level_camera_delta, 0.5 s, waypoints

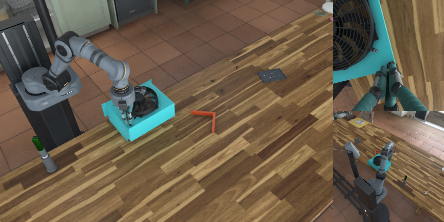R -219 1037 932, 0 100 0, 90 0 -43, 5. Base. Camera 1205, -3 72 69, 100 4 0

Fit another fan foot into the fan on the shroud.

R506424533501441500495
